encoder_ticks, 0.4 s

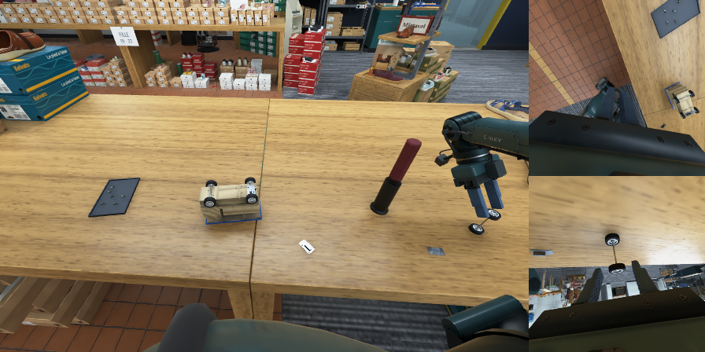R joints 89 68 -116 52 -94 108 -29, 298 -646 77, -70 -12 -70, 18 -98 -1, 52. L joints 104 62 -79 110 -75 110 87, 398 287 281, 0 0 -100, 58 -82 0, 12. Torso joints 324. Base. Head -16 42. Camera 110 -23 498, 71 -20 -67, -27 -96 0
3059,2820,726,2638,975,3282,1715,52,3235,2752,1151,3296,1198,3296,3033,12,324,0,0,2048,1868,2526

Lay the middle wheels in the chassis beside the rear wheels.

3055,2829,725,2648,975,3274,1719,52,3235,2752,1151,3296,1197,3296,3033,12,324,0,0,2048,1870,2526
